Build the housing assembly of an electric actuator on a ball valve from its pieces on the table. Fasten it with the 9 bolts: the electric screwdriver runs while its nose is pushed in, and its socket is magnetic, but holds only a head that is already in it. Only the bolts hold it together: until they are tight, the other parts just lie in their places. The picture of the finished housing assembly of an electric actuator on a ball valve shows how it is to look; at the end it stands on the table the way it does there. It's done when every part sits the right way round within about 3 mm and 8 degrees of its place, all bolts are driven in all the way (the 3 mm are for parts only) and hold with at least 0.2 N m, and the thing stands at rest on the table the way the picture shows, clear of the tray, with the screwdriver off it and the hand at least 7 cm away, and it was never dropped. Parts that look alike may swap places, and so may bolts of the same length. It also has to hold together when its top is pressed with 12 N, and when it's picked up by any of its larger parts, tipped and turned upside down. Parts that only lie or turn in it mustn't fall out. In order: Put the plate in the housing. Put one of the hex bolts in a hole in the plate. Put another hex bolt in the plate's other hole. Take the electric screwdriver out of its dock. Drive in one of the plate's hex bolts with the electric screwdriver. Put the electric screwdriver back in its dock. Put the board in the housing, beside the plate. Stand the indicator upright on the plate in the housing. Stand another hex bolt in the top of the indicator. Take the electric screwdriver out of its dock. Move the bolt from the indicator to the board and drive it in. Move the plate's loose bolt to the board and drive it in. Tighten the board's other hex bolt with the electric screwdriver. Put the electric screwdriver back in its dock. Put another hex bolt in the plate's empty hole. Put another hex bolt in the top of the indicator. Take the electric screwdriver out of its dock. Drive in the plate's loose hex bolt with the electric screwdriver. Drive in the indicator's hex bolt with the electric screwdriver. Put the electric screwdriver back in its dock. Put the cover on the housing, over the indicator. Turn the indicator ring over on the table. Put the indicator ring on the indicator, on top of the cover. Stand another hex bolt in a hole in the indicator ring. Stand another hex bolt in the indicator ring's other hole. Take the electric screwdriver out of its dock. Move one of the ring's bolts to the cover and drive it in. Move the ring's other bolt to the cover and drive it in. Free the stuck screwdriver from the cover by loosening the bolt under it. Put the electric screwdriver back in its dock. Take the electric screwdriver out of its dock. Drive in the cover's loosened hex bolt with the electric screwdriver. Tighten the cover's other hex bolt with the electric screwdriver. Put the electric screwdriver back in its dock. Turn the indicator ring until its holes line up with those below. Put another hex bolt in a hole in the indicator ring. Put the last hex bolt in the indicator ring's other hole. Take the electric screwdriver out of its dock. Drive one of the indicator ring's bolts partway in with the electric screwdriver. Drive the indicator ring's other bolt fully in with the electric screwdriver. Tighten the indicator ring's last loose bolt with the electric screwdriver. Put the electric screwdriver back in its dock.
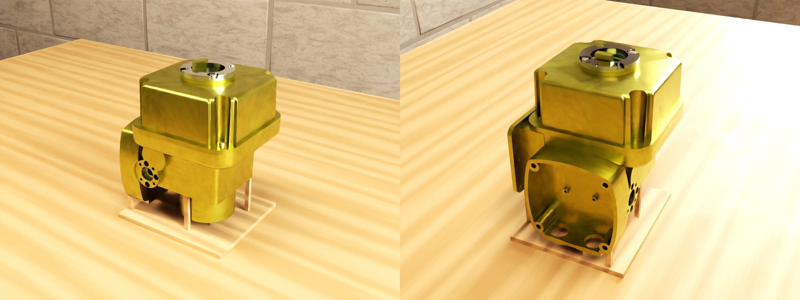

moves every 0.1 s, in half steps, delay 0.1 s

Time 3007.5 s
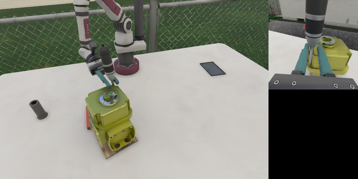C541 R478589360550515415414505450023

R499502498502522499500
R500500500502510499500
R500500500500502500500
R500500500500500500477
hold
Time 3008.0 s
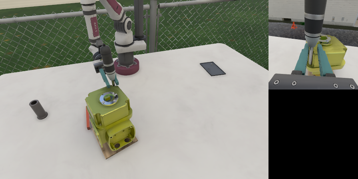C541 R477589360538515409407505462023

hold
hold
R497498499498500501500
hold
hold
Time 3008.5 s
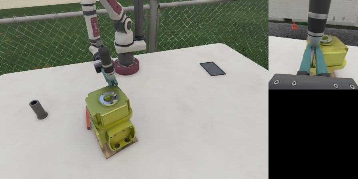C541 R478589361539515409408506462010

R496500497499490503500
R499500498499476503500
R500498500498466501500
R500498500496466502500
R500498500498466501500
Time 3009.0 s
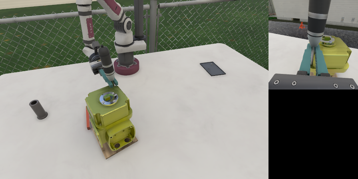C541 R479589361556515418417507445009

R500498500499468503500
R500498500497468504500
R500498500496468502500
R500498500498468501500
R500498500498466501500
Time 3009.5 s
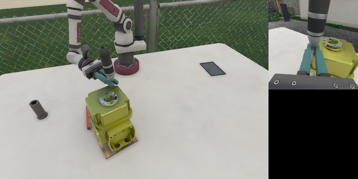C541 R480589361578515440438506422009

R501498502496466502500
R501498502496466502500
R500498500498468501500
R500500500498468501500
R501500502498468501500
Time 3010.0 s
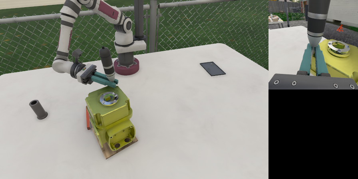C541 R480589362593515468467506406009

R499500503497468499500
R498500501498478501500
R499500498
hold
hold
